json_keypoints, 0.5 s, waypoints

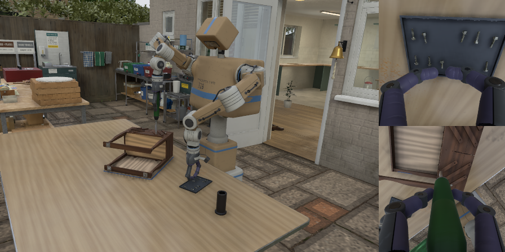R 387 -77 313, 0 -4 -100, -70 -71 3, 23, tips 0 -19 145, 0 21 146. L 355 239 21, -9 -4 -99, 91 41 -10, 9, tips 0 13 129, 0 -13 130. Base. Camera 1124 1257 654, -56 -78 -28, -82 57 4
{"right": {"points": [387.2, -71.6, 433.0, 402.3, -61.8, 312.5, 372.5, -92.1, 313.8], "thumb": [0.0, -18.6, 145.1], "index": [0.0, 20.6, 146.4]}, "left": {"points": [365.9, 244.5, 140.2, 368.0, 245.3, 19.4, 341.2, 233.3, 22.4], "thumb": [0.0, 13.2, 129.4], "index": [0.0, -12.9, 130.3]}, "base": [0.0, 0.0, 0.000]}

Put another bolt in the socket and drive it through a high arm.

{"right": {"points": [386.7, -71.4, 421.5, 396.5, -67.0, 301.2, 377.2, -86.6, 302.0], "thumb": [0.0, 8.1, 132.0], "index": [0.0, -20.4, 122.4]}, "left": {"points": [365.9, 244.4, 140.7, 368.1, 245.3, 19.8, 341.1, 233.1, 22.9], "thumb": [0.0, 13.2, 129.5], "index": [0.0, -13.5, 130.3]}, "base": [0.0, -0.2, 0.000]}
